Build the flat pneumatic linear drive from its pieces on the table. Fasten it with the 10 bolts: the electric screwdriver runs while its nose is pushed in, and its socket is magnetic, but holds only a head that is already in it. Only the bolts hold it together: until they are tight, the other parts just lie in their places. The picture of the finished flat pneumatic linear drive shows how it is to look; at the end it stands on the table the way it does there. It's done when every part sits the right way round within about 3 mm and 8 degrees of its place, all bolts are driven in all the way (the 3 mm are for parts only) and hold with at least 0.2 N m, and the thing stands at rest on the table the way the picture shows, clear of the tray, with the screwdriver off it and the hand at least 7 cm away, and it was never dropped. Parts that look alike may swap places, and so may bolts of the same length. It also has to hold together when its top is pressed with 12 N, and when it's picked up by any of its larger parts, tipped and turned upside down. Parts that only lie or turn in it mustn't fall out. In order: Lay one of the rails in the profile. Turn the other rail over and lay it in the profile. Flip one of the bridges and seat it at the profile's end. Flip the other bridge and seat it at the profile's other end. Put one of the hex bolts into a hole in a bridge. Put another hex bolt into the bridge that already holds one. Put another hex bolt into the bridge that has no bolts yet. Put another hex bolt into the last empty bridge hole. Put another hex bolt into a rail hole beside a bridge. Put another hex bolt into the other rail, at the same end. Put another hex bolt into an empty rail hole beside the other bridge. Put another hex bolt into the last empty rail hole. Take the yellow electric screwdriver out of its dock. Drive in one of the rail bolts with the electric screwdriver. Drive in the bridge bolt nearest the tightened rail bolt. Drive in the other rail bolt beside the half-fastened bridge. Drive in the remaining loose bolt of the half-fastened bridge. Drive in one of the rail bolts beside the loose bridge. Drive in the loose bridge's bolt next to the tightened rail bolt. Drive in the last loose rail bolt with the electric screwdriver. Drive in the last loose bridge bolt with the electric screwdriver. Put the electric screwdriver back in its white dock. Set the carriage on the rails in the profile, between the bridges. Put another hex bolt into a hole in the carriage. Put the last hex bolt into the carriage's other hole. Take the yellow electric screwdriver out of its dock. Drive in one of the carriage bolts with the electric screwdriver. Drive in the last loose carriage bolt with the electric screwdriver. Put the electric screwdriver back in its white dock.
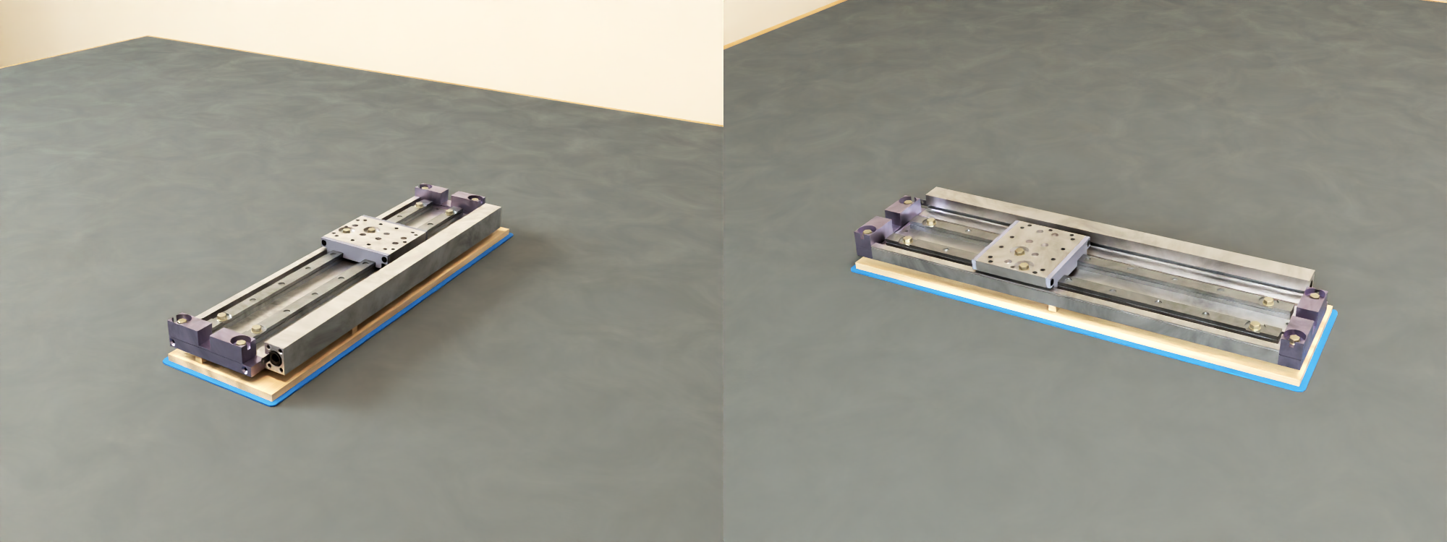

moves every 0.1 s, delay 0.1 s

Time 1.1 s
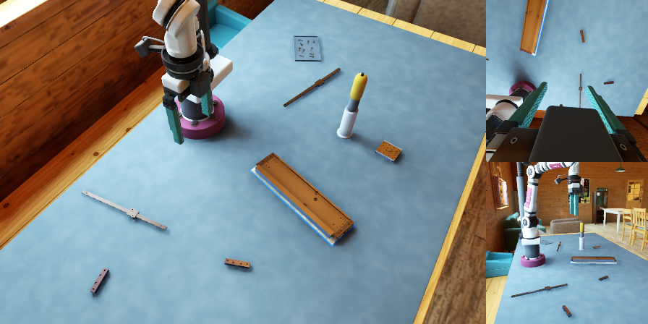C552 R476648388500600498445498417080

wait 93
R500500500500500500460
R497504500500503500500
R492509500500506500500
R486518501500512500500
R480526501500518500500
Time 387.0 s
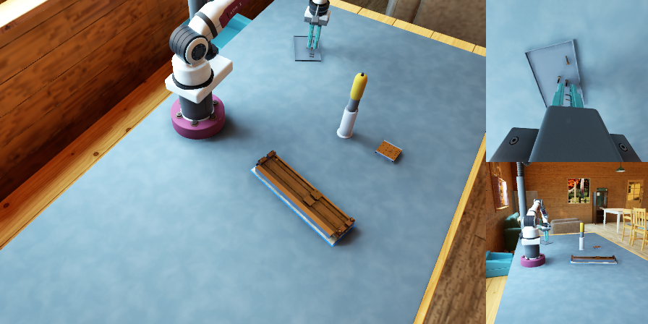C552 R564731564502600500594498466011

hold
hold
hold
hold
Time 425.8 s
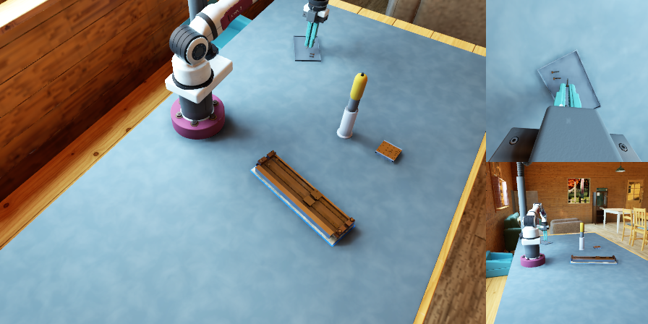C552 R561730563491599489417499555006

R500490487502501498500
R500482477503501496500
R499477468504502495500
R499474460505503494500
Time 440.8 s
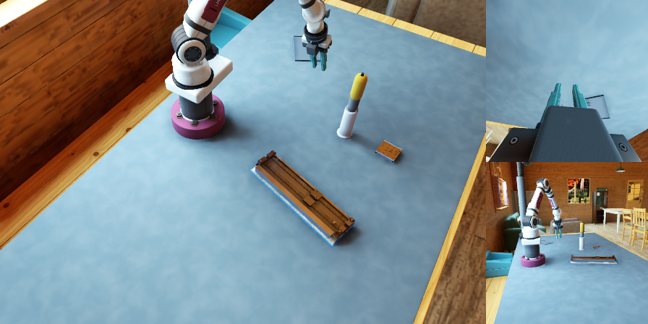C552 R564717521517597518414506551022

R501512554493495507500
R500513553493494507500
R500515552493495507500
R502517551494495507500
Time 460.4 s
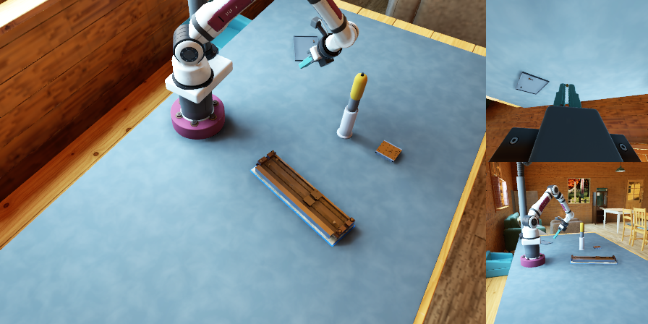C552 R549713514468583546414494450006

R488488445486503495500
R491489444485503495500
R493490443484503495500
R496493442483504495500
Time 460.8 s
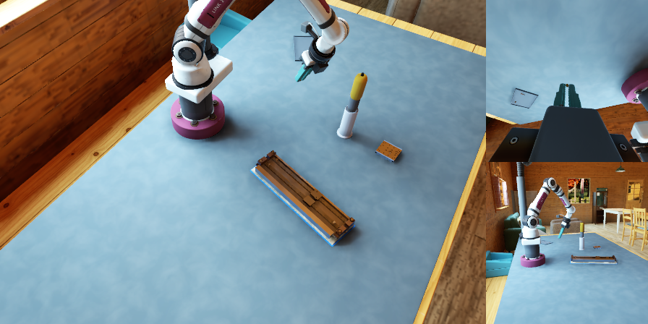C552 R544708491477592531411492455006

R498495441483504494500
R501497441483504494500
R504498441483504494500
R507501441483504494500
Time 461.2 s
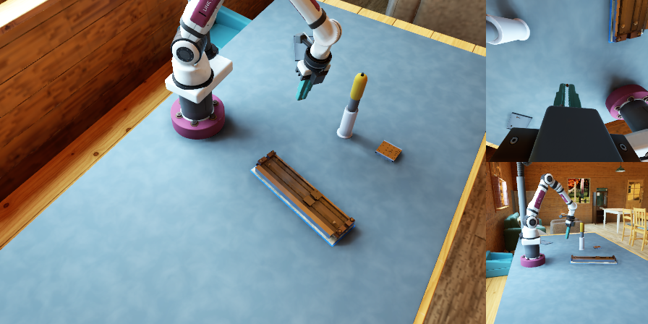C552 R543706467486598511408491463006

R510504441483504493500
R512506442484504494500
R515506441484503494500
R516506441485503494500
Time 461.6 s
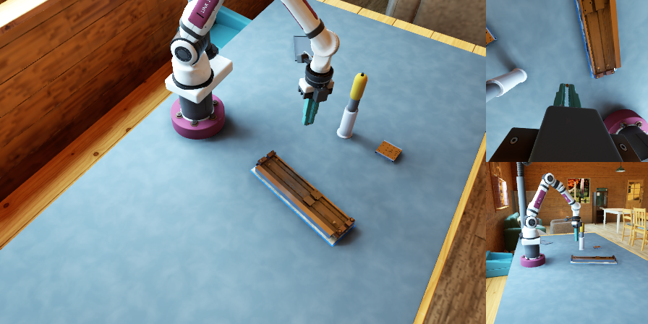C552 R547708443495599490405492470006

R516507442486503494500
R517509443486504494500
R517510444487503494500
R517512445488503495500
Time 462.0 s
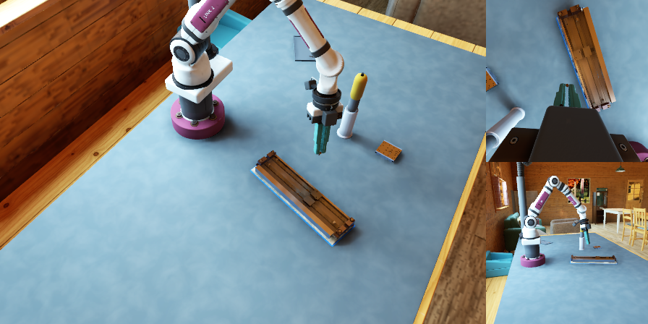C552 R554712416502595470403495477006

R517514446488503495500
R517516449489502495500
R516518454490502496500
R513518462492501496500
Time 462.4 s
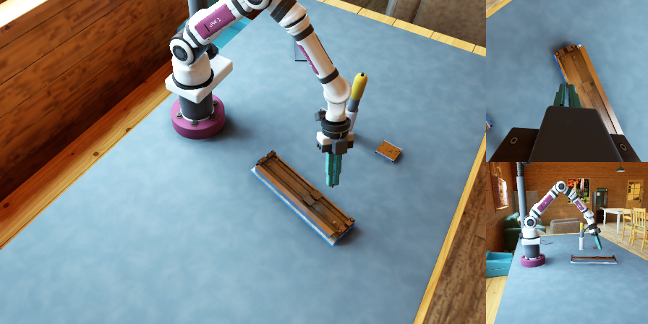C552 R560717397506591458402497480006

R509517471494501497500
R506514482
R504510491498500499500
R503506497
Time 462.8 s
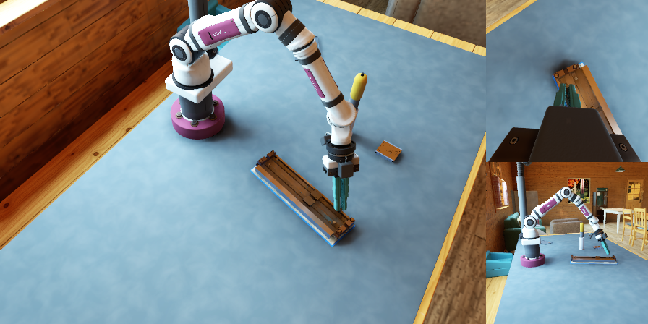C552 R564724385508587452402499482006

hold
hold
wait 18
R500501500
R501503500
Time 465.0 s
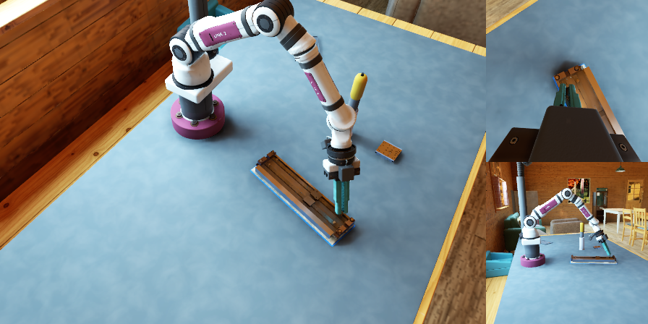C552 R565726384509587451402500482006

R502505500500501500500
R501505500
R500503500
R500503500
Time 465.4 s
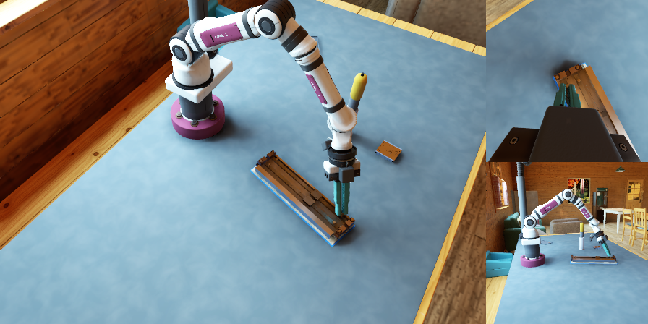C552 R565728384508587451401499483006

R500503500
R500502500
hold
hold
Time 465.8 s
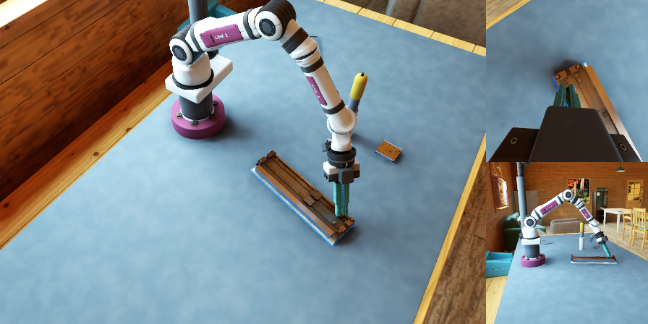C552 R565729384508587451401499483006

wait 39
R500500500500500500514
R500500500500500500504
hold
hold
hold
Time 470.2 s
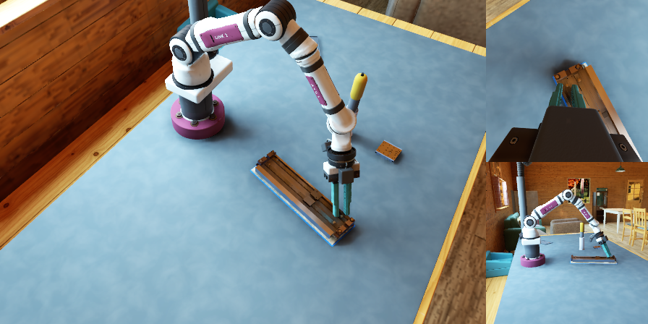C552 R565729384508587451401500483011

R500497500
R500493501
R501486505500499500500
R503479511500498500540
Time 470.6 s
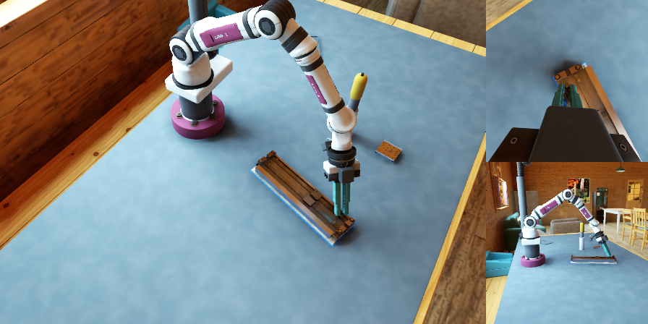C552 R565727384508587451402500483010

R505472519501496501540
R507467526502495501540
R508465533502494501540
R509464537502493501500
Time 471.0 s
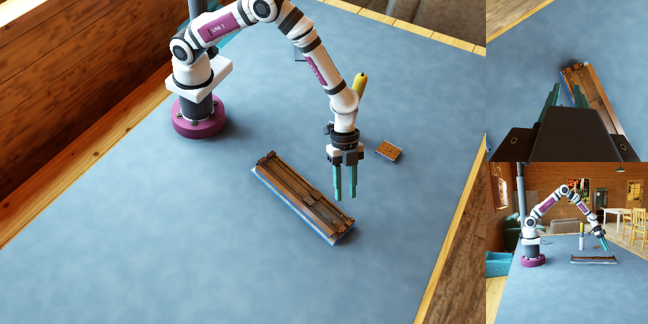C552 R567716392510587452402499478034

R509465539502493501500
R509466541502493502500
R509466542503493502500
R509467542503492501500
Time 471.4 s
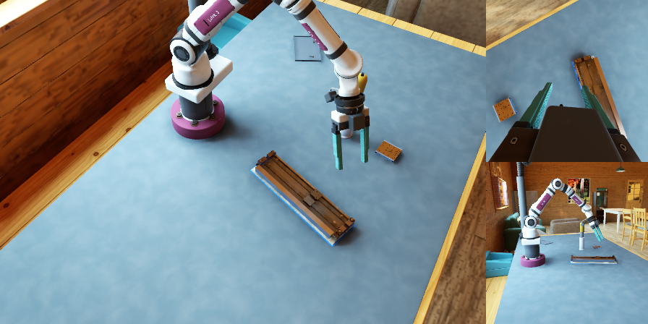C552 R571699410514588455406498467060

R509468543503492501500
R509470544503492502500
R510471544503492502500
R510471544503492501500
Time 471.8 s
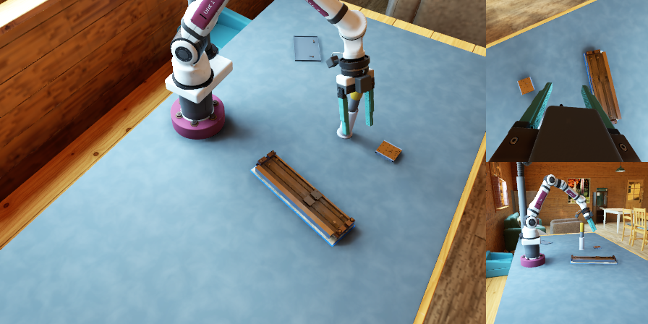C552 R574688426517590459409498458060

R511472545503492501500
R511474546503491501500
R510480545502492501500
R509488540502493501500
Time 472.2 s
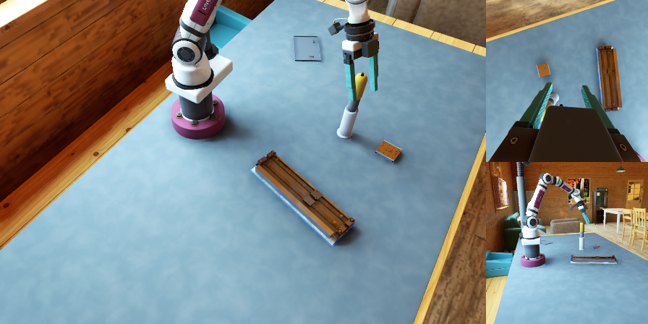C552 R578676445521591464415498447060

R508499531502494501500
R506508522502496501500
R504513514
R502513506501499500500
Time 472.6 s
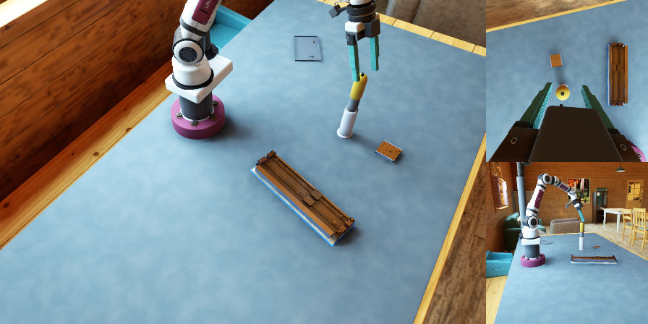C552 R581674458522592468420498440060

R501509501
R500504500
hold
hold
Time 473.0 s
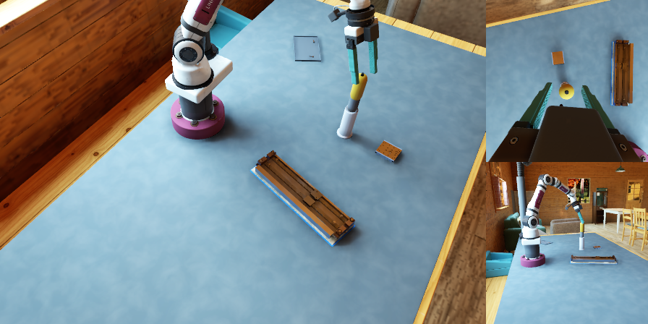C552 R581678459522592468420498440060

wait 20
R500503500
R500508499
R500516499
R501522499
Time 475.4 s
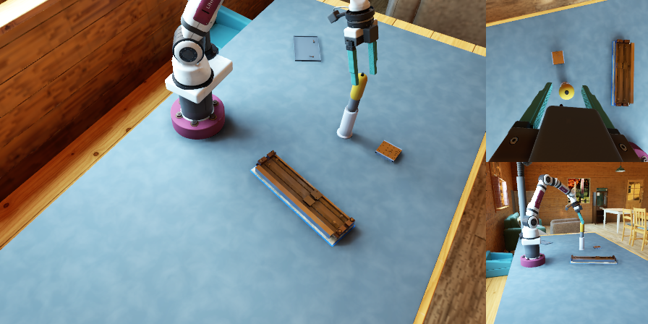C552 R581680459522592469420499440060

R500524499
R500524500
R500521500
R500518500
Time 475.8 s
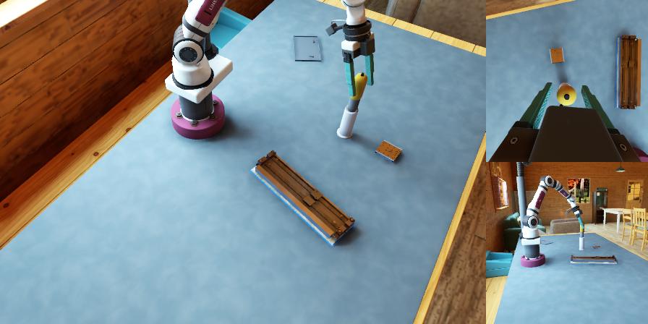C552 R582689459522592468420498440060

R500512500
R500507500500500500460
R500503500500500500460
R500501500500500500460
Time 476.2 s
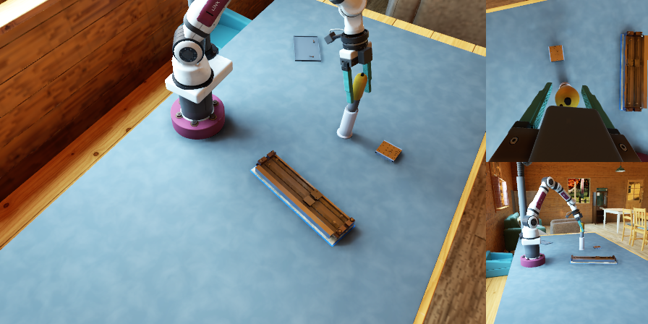C552 R582695459522592468420498440060

hold
R500500500500500500460
R499500500500500500490
R499500500500500500490
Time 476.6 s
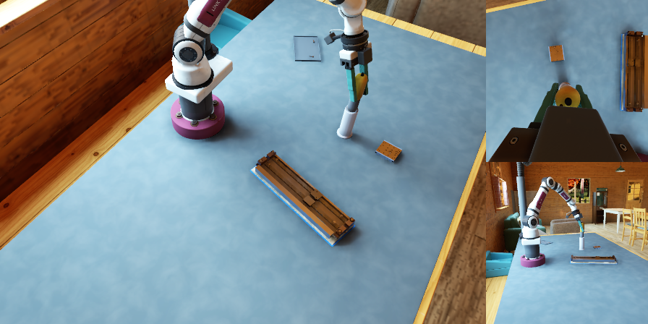C552 R582695459522592468420499440034

R499500500500500500490
hold
hold
hold
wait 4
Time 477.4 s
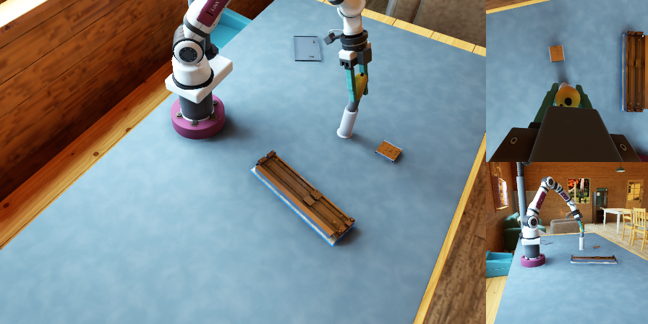C552 R582695459523592468420499440034

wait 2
R500499500
R500496500
R500490500
R500479500
R500469500
R500460500
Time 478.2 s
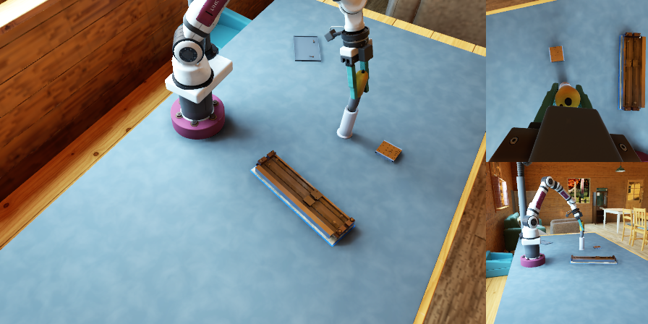C552 R582691459522592468420499440034

R501455500500500500500
R501456500
R501459500
R500469500
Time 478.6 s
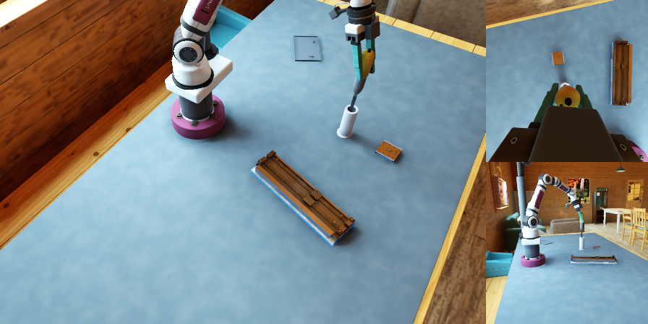C552 R581674459522593469420499440034

R500480500
R501490499
hold
hold
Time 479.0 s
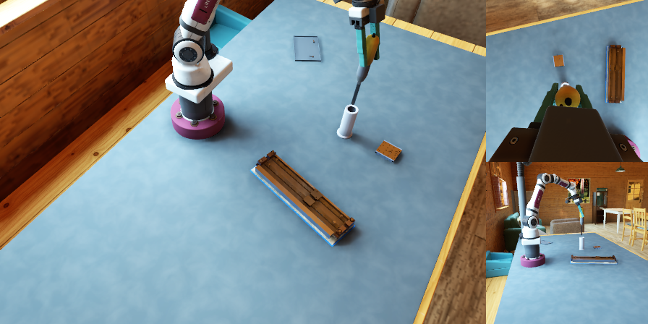C552 R581665459522592469420499440034

hold
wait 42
R499499500
R495499498500497500500
R490499495500494500500
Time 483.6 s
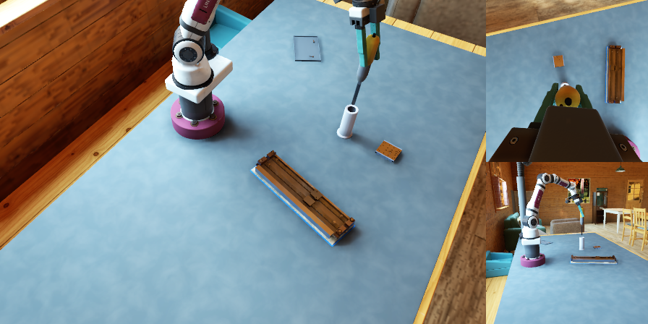C552 R581665459522592469421499439034

R481501490500490500500
R473503485500485501500
R466504482500481501500
R461505480500478501500
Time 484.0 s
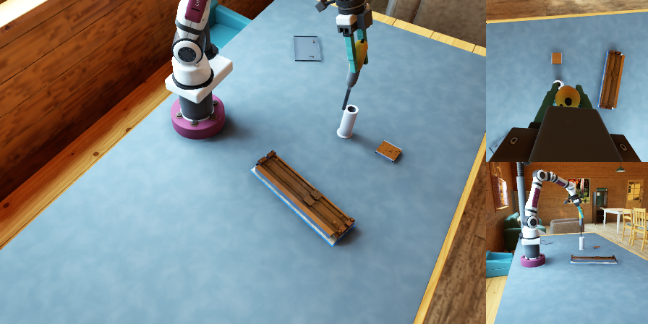C552 R573666454528592474433499426034

R458508479500477501500
R458510478500476501500
R459512478499476501500
R459514479499477501500
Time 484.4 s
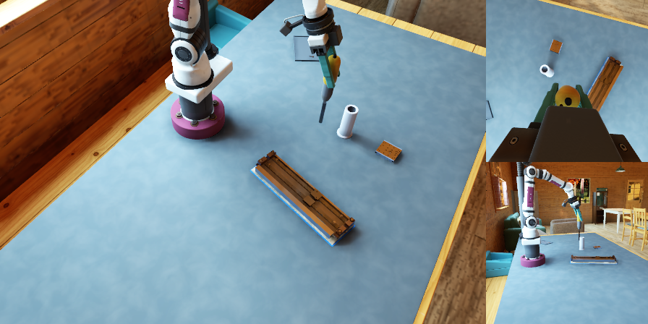C552 R555670445536592485462500407034

R459516479499478501500
R459518479500478502500
R461519480500479502500
R464521482500480501500
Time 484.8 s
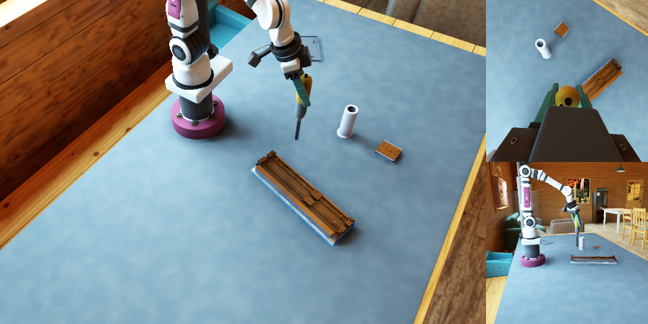C552 R538677436539592498494500400034

R472520486499484501500
R480518490499489501500
R488514495500494501500
R495509497500497501500
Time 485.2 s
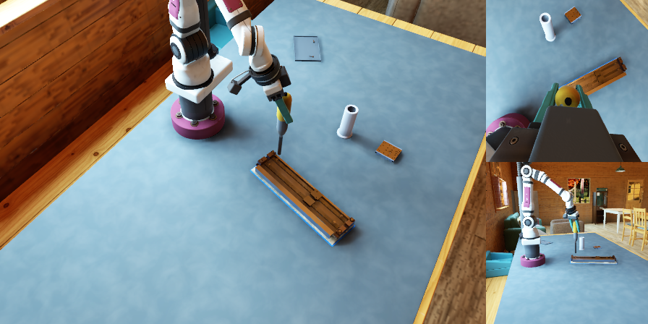C552 R528685430539592505515499401034

R499504499
hold
hold
hold
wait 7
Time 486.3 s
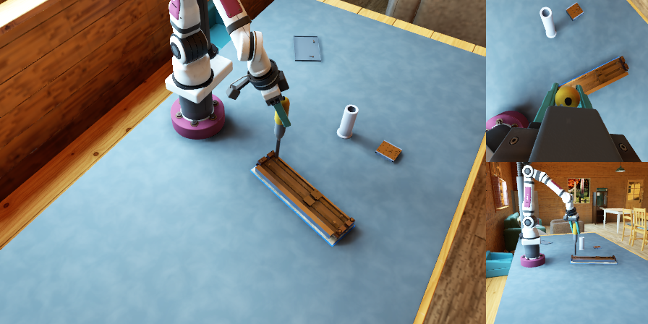C552 R527687430538592506516499401034

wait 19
R500502500
R500505500
R500506500
R499504499
R499503500
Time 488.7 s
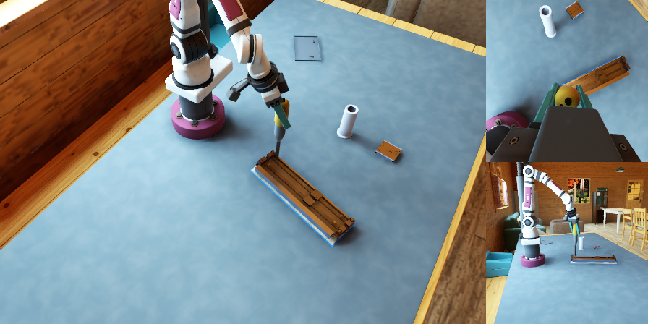C552 R527689430538592506516499401034

R500502500
R500503500
R500503500
hold
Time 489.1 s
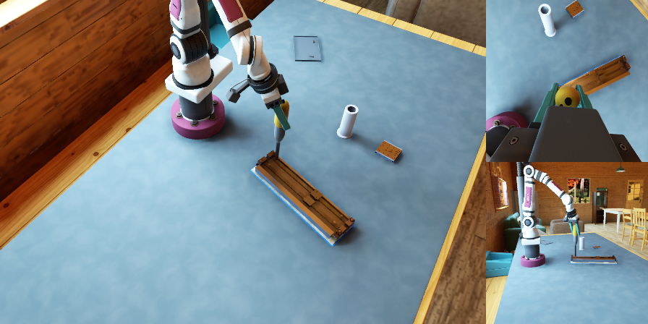C552 R527690430539592505516499401034

R500503501
R500503501
R500503501
R500503501
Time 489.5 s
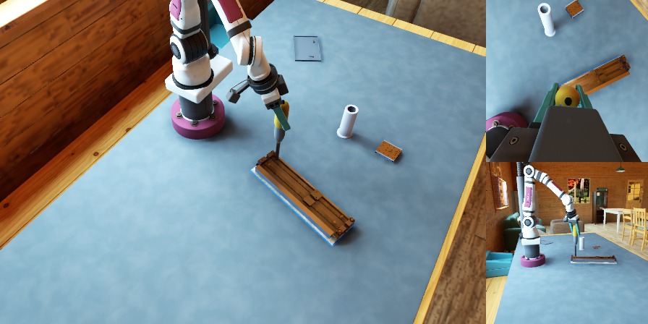C552 R527690430538592505516499401034

hold
R500503501
hold
R500503500
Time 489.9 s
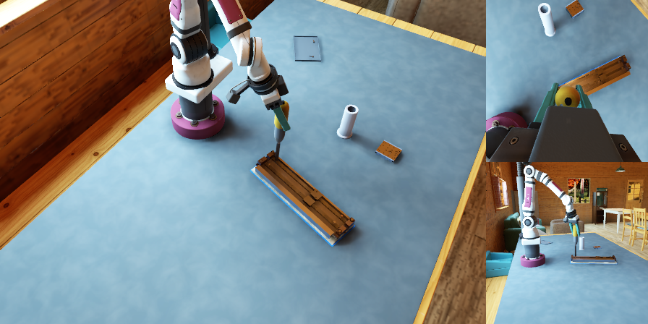C552 R527690430539592505516499401034

hold
R499503501
hold
R500503501
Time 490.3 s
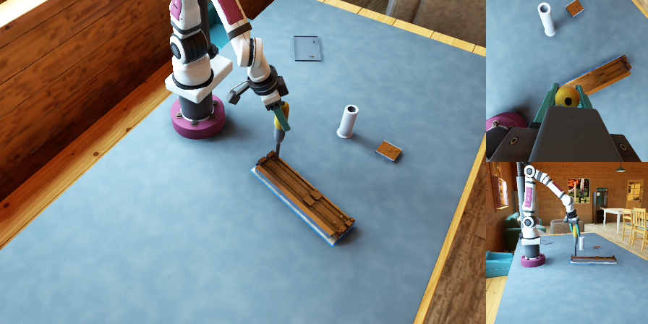C552 R527691430539592505516499401034

hold
hold
hold
hold
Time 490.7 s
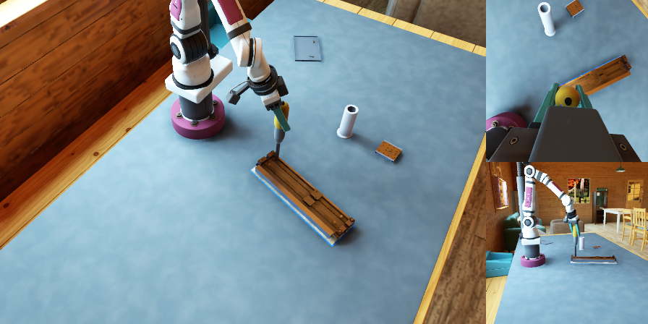C552 R527691430539592505516499401034

hold
hold
hold
hold
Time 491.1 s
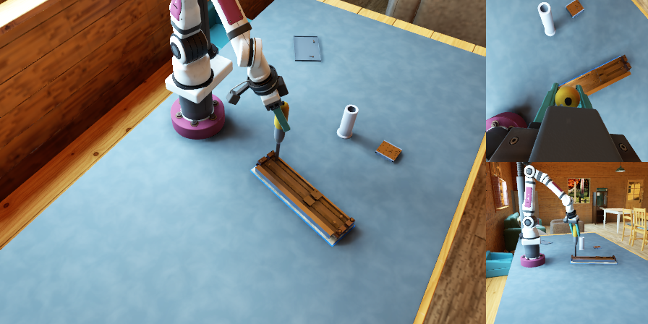C552 R527691430539592505516499401034

R500503500
hold
R500503501
hold
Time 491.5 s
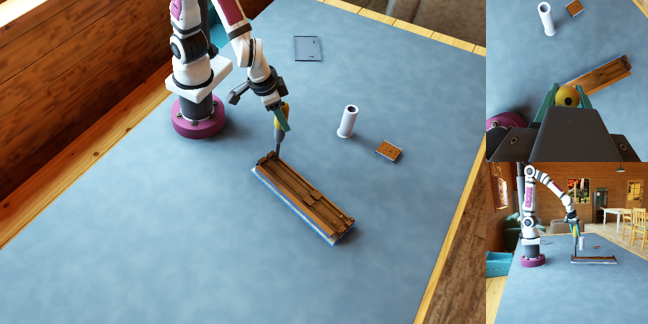C552 R527691430539592505516499401034

hold
R500503500
hold
hold
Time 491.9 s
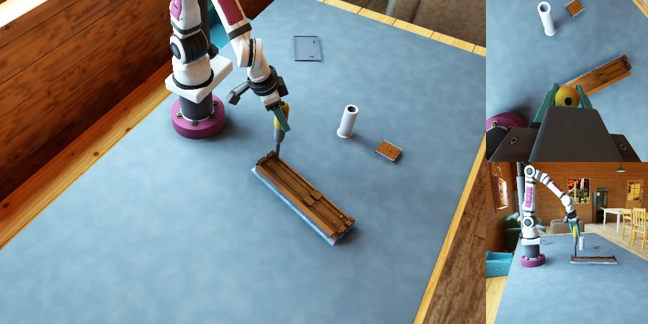C552 R527691430539592505516499401034

hold
hold
R500503501
hold
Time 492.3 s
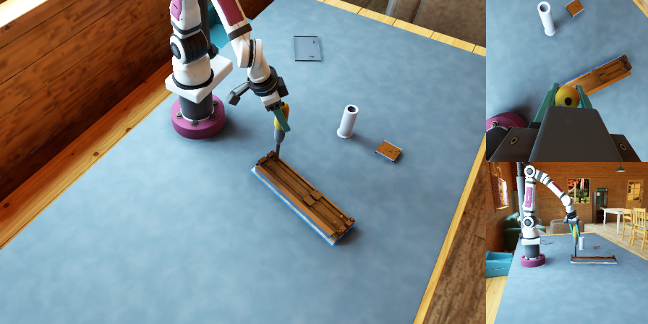C552 R527691430539592505516499401034

hold
hold
hold
R500503500
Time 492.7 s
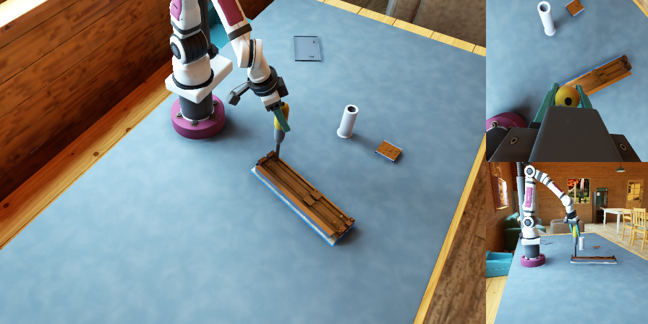C552 R527691430539592505516499401034

hold
hold
R499503501
hold
